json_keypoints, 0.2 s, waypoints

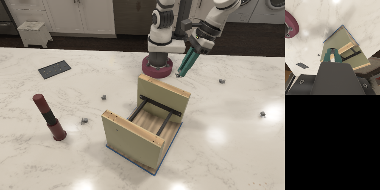R 305 54 228, 9 -33 -94, 98 18 3, 12. Camera 796 -96 610, -69 2 -72, -1 100 4
{"arm": {"points": [294.4, 93.5, 341.1, 289.7, 51.4, 227.7, 321.0, 57.2, 228.7]}}

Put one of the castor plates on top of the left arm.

{"arm": {"points": [307.9, 51.9, 362.4, 297.0, 12.8, 249.0, 316.9, 10.7, 249.6]}}
